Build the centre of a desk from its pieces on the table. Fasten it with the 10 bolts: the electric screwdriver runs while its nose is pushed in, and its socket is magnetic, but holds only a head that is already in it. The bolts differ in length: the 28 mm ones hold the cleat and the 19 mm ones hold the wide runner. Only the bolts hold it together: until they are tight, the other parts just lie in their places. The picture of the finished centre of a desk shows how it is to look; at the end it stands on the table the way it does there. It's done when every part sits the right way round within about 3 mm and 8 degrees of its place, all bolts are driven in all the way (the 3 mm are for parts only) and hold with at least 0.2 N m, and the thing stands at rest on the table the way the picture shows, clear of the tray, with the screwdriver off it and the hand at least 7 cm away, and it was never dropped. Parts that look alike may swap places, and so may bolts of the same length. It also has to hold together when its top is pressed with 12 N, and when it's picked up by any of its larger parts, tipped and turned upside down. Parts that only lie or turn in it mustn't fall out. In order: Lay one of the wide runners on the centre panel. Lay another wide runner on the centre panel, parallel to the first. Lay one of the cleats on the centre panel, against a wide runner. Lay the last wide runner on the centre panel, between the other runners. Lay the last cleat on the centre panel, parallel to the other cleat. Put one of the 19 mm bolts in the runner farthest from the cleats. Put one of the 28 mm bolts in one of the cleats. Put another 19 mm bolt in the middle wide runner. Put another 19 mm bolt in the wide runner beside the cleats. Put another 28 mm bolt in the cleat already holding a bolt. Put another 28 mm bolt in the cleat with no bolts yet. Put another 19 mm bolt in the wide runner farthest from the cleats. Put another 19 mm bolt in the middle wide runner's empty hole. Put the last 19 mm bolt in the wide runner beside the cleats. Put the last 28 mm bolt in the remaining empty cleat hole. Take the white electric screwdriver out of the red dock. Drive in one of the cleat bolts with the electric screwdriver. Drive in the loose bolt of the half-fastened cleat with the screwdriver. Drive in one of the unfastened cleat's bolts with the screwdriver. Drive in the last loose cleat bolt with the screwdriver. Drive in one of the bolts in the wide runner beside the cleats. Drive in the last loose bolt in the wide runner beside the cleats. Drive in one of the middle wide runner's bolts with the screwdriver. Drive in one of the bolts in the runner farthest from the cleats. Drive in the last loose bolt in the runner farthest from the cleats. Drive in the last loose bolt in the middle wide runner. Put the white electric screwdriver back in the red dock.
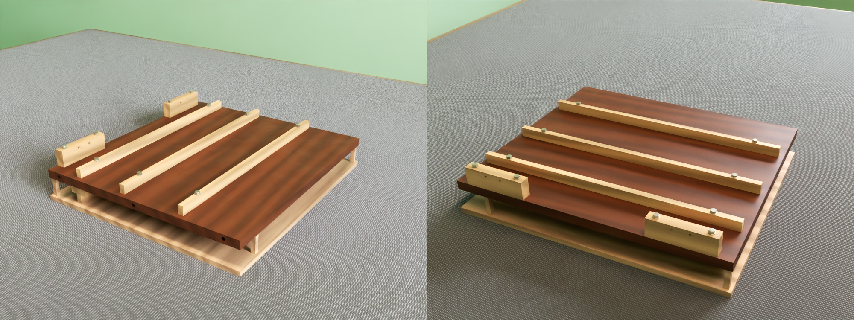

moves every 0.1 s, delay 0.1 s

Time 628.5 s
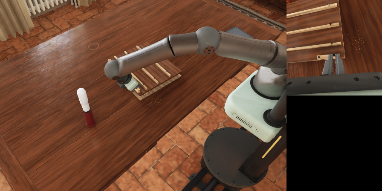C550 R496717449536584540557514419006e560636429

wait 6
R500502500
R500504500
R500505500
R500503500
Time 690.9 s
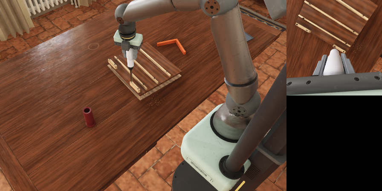C550 R490683461504599512595501467035e554584408

R500507500
hold
hold
R500504499
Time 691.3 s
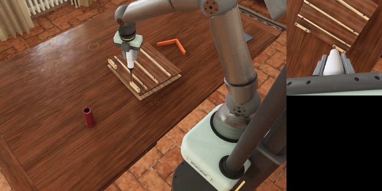C550 R490684461504599512595500468035e554584408

R500505500
R500505500
R500505499
hold
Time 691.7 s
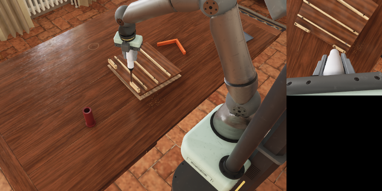C550 R490684461504599512595500467035e554585408

hold
R500506500
hold
hold
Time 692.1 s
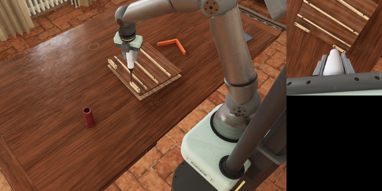C550 R490685461504599513595501467035e554584408

hold
hold
hold
hold
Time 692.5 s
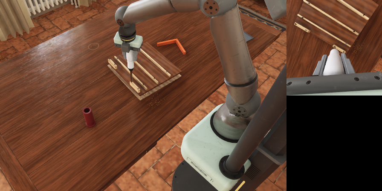C550 R490685461504599513595501467035e554584408

hold
R500506500
hold
hold
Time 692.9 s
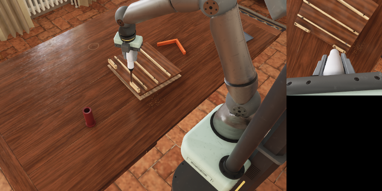C550 R490685461504599513595501467035e554585408

hold
hold
hold
R500506500
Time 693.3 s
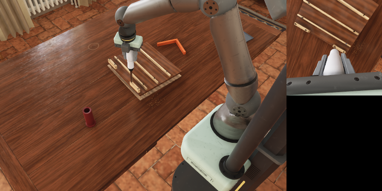C550 R490685461504599513595501467035e554585408

hold
hold
hold
hold
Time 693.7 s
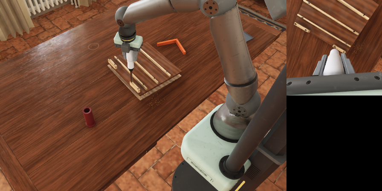C550 R490685461504599512595501467035e554585408

Re496501497
hold
hold
hold
